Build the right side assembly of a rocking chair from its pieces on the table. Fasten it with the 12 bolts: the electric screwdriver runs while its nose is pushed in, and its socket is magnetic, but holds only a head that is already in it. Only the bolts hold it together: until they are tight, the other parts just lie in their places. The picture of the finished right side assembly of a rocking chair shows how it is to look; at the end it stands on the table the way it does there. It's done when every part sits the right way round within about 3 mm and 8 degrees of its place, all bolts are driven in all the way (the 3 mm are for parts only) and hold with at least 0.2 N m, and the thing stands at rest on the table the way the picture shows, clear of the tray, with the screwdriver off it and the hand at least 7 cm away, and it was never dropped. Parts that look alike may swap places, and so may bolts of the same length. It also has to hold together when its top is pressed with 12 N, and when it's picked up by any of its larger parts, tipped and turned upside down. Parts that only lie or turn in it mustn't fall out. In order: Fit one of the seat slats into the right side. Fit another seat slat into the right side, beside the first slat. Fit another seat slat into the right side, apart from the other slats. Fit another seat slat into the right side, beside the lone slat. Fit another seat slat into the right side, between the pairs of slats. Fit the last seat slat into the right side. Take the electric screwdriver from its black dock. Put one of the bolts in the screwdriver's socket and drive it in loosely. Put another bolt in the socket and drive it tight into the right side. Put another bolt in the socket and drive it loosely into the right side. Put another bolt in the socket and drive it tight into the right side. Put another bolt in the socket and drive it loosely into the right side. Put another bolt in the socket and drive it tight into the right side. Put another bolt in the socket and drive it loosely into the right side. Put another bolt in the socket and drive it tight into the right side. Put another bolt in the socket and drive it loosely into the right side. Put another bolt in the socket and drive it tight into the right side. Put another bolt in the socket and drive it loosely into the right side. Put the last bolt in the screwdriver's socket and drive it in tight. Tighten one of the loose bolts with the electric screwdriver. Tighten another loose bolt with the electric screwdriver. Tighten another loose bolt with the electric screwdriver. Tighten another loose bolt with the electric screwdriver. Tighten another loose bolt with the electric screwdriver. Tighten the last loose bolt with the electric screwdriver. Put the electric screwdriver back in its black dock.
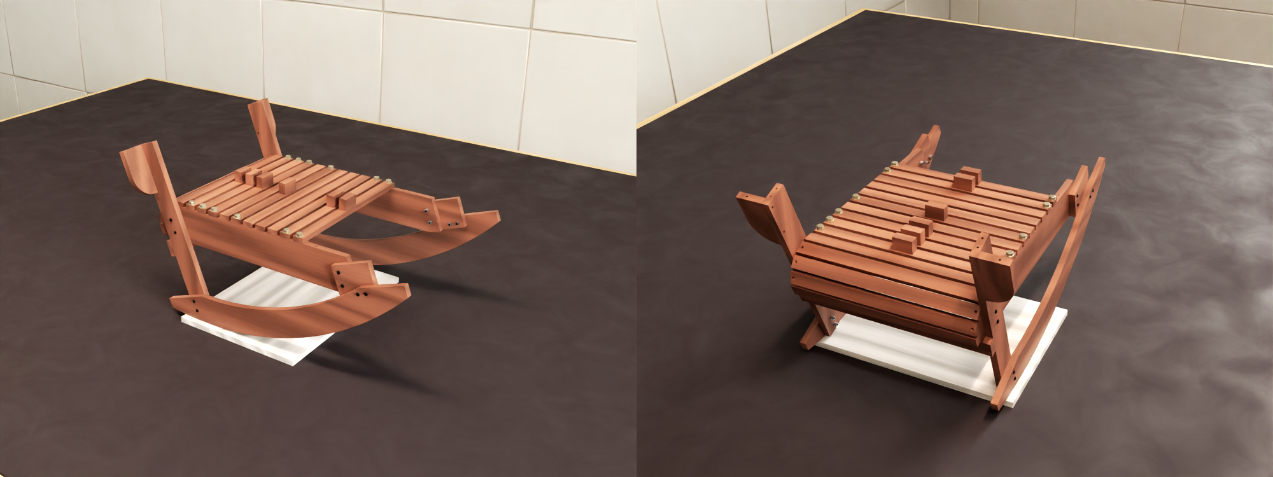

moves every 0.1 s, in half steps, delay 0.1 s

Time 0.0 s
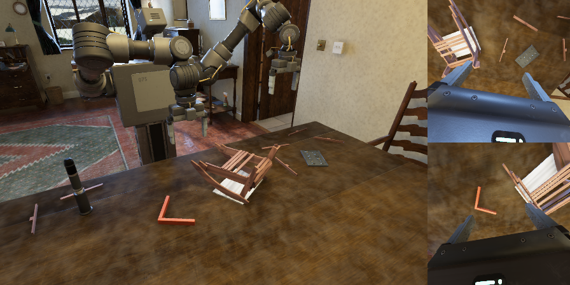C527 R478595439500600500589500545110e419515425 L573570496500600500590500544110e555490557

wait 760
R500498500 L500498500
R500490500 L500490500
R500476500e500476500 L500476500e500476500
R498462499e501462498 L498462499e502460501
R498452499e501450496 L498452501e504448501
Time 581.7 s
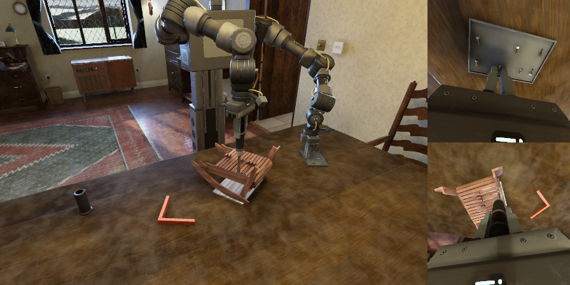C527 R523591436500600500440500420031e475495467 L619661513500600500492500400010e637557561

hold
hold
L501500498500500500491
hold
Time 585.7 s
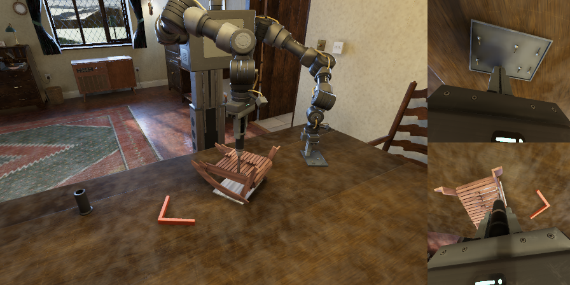C527 R523591436500600500440500420031e475496467 L619658513500600500492500400002e638556561

L498498499
R498502499 L496486499500502500500
R496500499 L495472496498506501500
R483500495505500489500 L481464493490524506500e522474517
R467504491508500477500 L466462488478544511500
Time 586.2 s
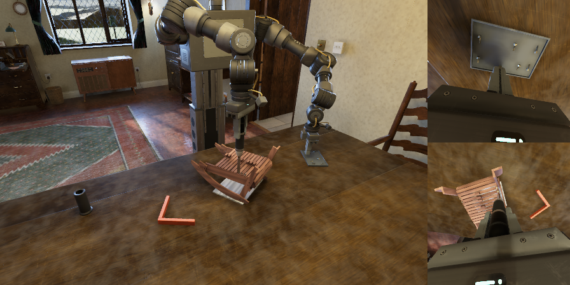C527 R523591436501600500440500420031e475496467 L619655513500600499491499400002e639555562

R458508488509500467500 L453454483470560512500
R456510488510500465500 L443450480464566511500
R456512488510500465500 L441448479460568508500
R458514486511500468500 L445450480459568505500
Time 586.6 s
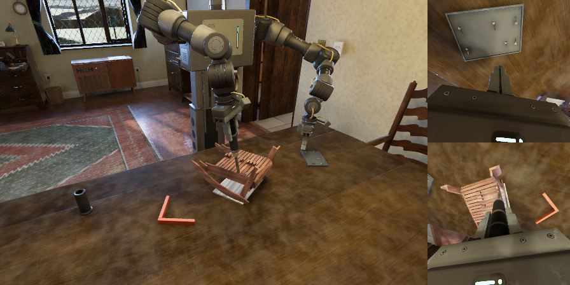C527 R515591434520598506442517420031e454498463 L610646510490598482455480413002e646550569

R458518486511498470500 L447450481456566500500
R460520489508498471500 L447450481453564497500e522490541
R472514494505500481500 L445450482450562492500
R488506499 L445448482447560489500
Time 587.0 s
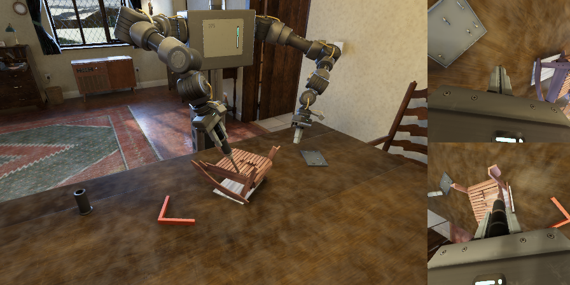C527 R507594431543590513449536422031e435506463 L599636506476589462422459452002e650547577

R499498502 L447448483446558487500
R501494502 L451448482444554484500
R499486502 L449448482441552479500
R494478498 L447446483440548477500
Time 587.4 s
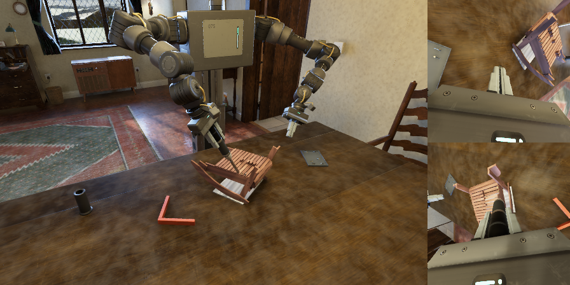C527 R505595431546588513449538423031e432507463 L589626503465576446409458498002e652548584

R487468496 L446444485439544474500e495518519
R483458495 L447444483437540472500
R482438497 L449446483438536470500
R485420502499500502500 L452450485440532471500
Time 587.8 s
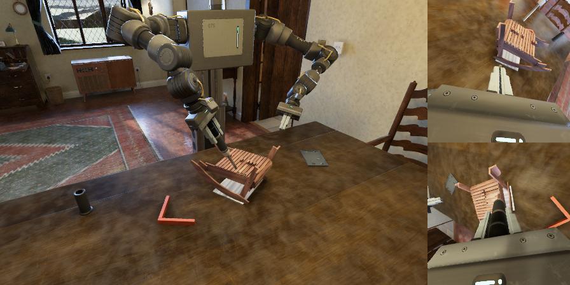C527 R503589430545588513449538422031e430503464 L577614499455554429412487546002e652552588

R506422524 L465460490452522478500
R532438550499500504500 L474472495467514485500
R552458573499500504500e509466505 L486486498484506491500
R562468582499500504500 L496494499493502496500
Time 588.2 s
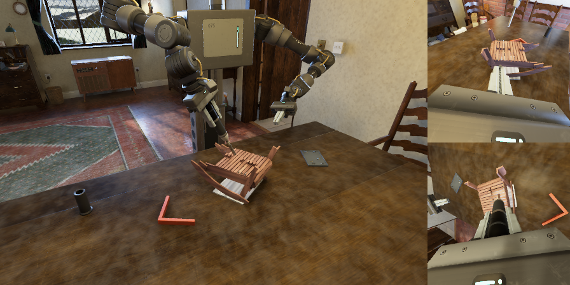C527 R503576433544589513449537422031e427494466 L570606497450537422421517559002e649557589

R566474585
R566476585499498502500
R564476582499498504500
R562476582 L499500502
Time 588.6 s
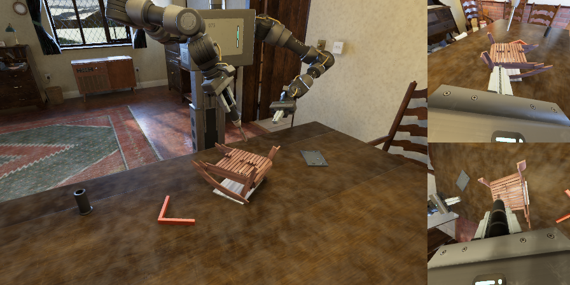C527 R517569452541591512447534422031e432490466 L569605496450535421422522559002e649557589

R564476582499500502500
R563478580499500502500e561476505
R561478577501500504500
R561476577
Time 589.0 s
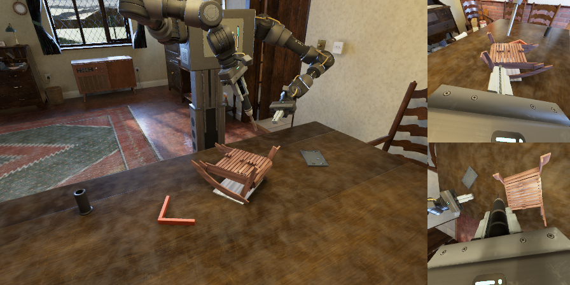C527 R530565468539592511447532422031e443486466 L568605496450535421422522559002e649557589

R561474577499500502500
R559476579499500502500
R554480573499498502500
R548486565499498502500e569478519
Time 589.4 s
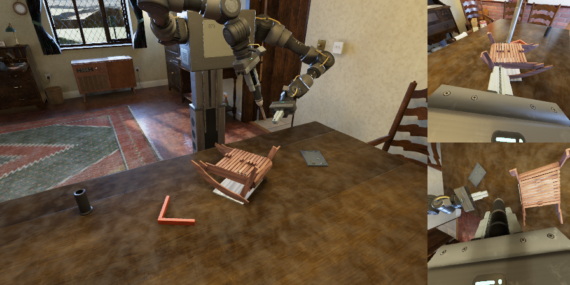C527 R543561484536593510446530422031e458481468 L569605496450535421422522559002e649558589

R537500546499500502500
R526512526
R516520511
R509518505
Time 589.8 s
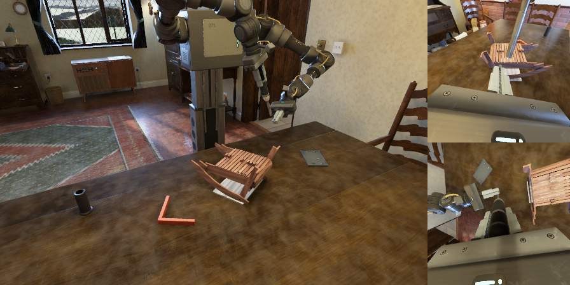C527 R552561494535593510446529421031e470479471 L569605497450535421422522559002e649557589

R506512502
hold
hold
hold
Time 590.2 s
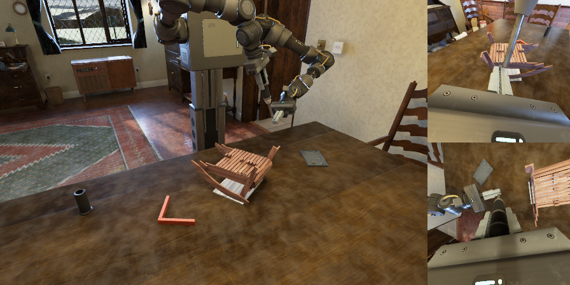C527 R553564494535593510446529421031e472481470 L568605496450535421422522559002e649557589

hold
hold
hold
hold
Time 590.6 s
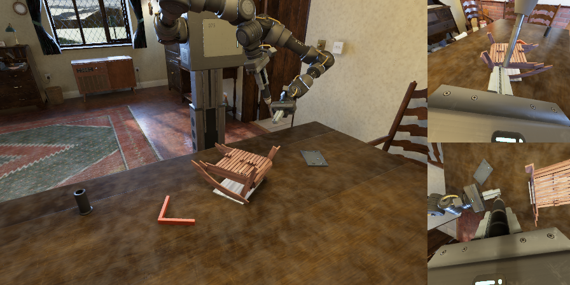C527 R553564495535593510446529421031e472481470 L569605496450535421422522559002e649557589

R499498502
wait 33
L499500502
L496500505
L495498511
